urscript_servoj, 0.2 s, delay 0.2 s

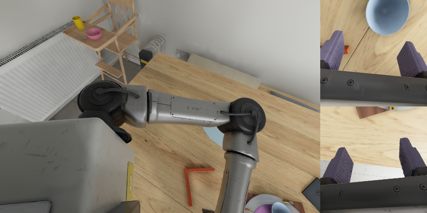R joints 69 67 -78 116 84 -75 -23, 454 -306 108, 7 20 -98, 95 -32 0, 76. L joints 81 -1 -103 117 -115 86 -73, 313 -103 76, 20 -4 -98, -22 -97 0, 88. Torso joints 500. Base. Camera 165 66 632, 4 49 -87, 100 -8 0
servoj([1.2033, 1.1637, -1.3644, 2.0326, 1.4647, -1.3168, -0.4026]) # right
rq_move(49) # right
servoj([1.4216, -0.0102, -1.7955, 2.0386, -2.0058, 1.4977, -1.2669]) # left
rq_move(18) # left
set_torso([0.500])
set_base([0.000, 0.000, 0.0000])

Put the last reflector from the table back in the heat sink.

servoj([1.4034, -0.0347, -1.8464, 2.0710, -2.0553, 1.4702, -1.3204]) # left
